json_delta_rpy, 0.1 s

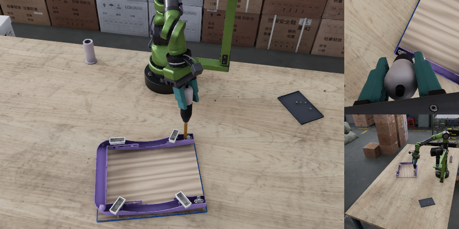R 322 130 209, 18 24 -95, 79 -61 0, 37. Camera 1114 230 961, -69 -13 -71, -18 98 0

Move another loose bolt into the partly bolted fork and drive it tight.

{"arm": {"grip": 0.00}}
